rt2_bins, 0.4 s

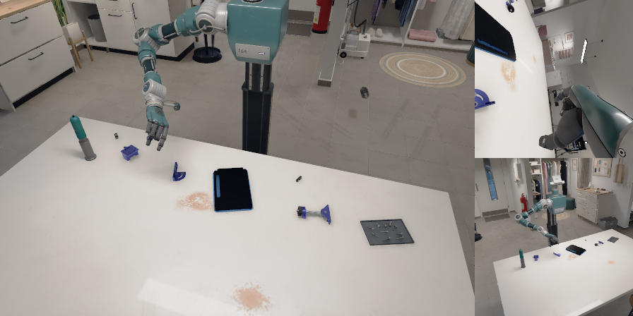R 478 -250 175, 68 -12 -72, 49 80 33, 53, tips 15 0 124, 15 94 125, 6 43 74, -10 40 66, -21 39 60. Base. Camera 1220 302 886, -71 -22 -66, -30 95 0

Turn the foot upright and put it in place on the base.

0 150 95 139 124 113 74 116 128 128 128 128 128 128 128 128 128 128 128 128 128 128 128 128 128 128
